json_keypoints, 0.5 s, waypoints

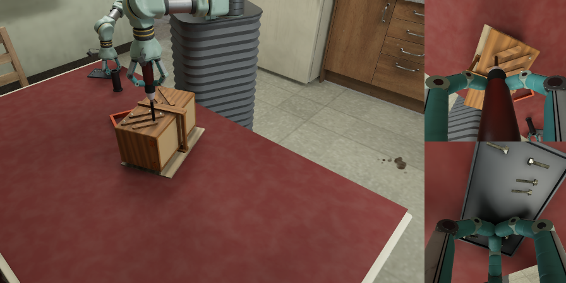R 514 -207 1, 6 8 -99, -66 -74 -10, 1, tips 0 -9 131, 7 4 130, -7 4 129. L 456 580 320, 0 1 -100, 99 17 1, 26, tips 0 23 132, 18 -9 132, -18 -8 132. Base. Camera 634 1547 835, -29 -74 -61, -93 37 -1
{"right": {"points": [506.6, -217.2, 120.1, 521.2, -199.7, 1.9, 507.4, -215.2, -0.3], "thumb": [0.0, -8.8, 130.7], "index": [7.4, 3.9, 129.7], "middle": [-7.2, 3.7, 129.1]}, "left": {"points": [455.1, 578.8, 440.0, 478.3, 583.5, 320.1, 432.9, 575.7, 319.9], "thumb": [0.0, 23.1, 131.8], "index": [18.1, -9.3, 131.7], "middle": [-17.6, -8.5, 131.6]}, "base": [0.0, 0.0, 0.000]}

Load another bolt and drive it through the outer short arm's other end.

{"right": {"points": [506.0, -217.1, 115.0, 521.2, -200.4, -3.3, 508.0, -215.3, -5.4], "thumb": [0.0, -8.2, 130.4], "index": [5.2, 2.9, 129.9], "middle": [-5.3, 2.8, 129.4]}, "left": {"points": [455.0, 578.4, 436.2, 470.5, 582.0, 316.2, 439.9, 576.7, 316.1], "thumb": [0.0, 7.1, 120.9], "index": [0.0, 1.8, 117.7], "middle": [0.3, 2.6, 116.8]}, "base": [0.1, 0.0, 0.000]}
